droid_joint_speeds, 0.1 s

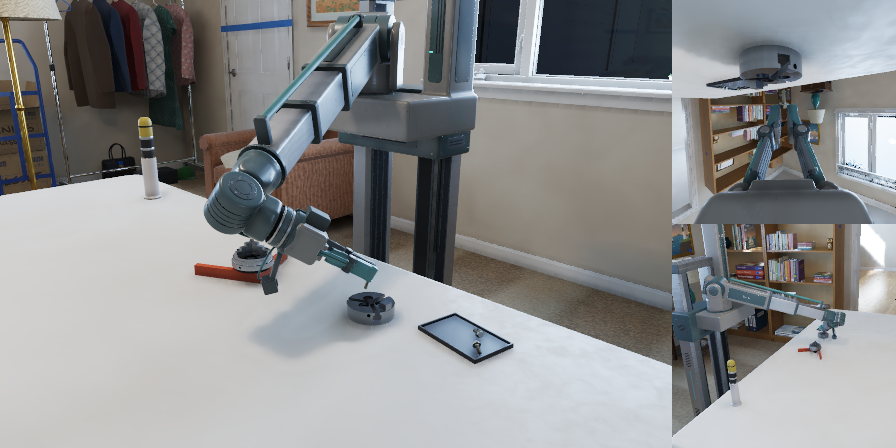R joints -28 72 143 143 52 -102 60, 518 442 72, -70 51 -50, -59 -81 0, 7. Torso joints 688. Base. Camera 1104 983 405, -66 -68 -31, -72 69 0

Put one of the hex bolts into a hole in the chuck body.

[0.00, -0.03, 0.001, 0.001, -0.01, 0.02, -0.03, 0.95, 0.000, 0.000, 0.000, 0.00]
